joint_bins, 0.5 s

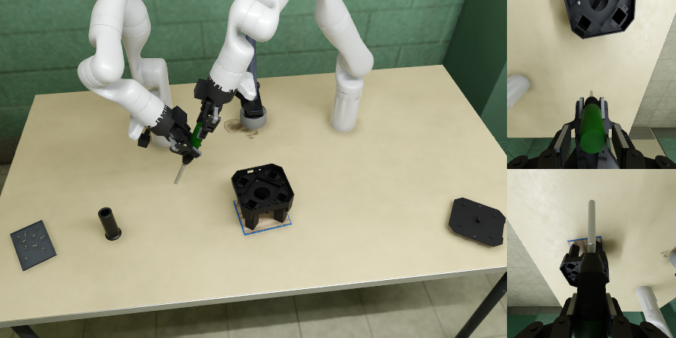R joints -7 12 2 107 143 -72 115, 419 -208 292, 0 58 -82, -100 0 0, 30. L joints 71 34 49 64 -47 81 -117, 419 -175 365, 0 -42 -91, 100 0 0, 50. Camera 1292 -143 1121, -68 7 -73, 12 99 -1

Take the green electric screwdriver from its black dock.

128 128 128 128 128 128 128 61 129 132 126 134 126 120 131 149
